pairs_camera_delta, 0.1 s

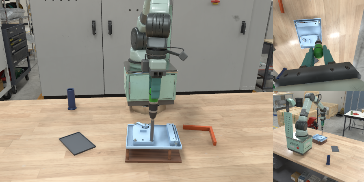R 60 6 851, -3 93 35, 12 35 -93, 31. Camera 573, 1 -94 -35

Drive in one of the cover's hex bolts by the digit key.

position x=+1 y=+3 z=+1 rotation rx=+0.1 ry=+0.1 rz=-0.2 grip=-31
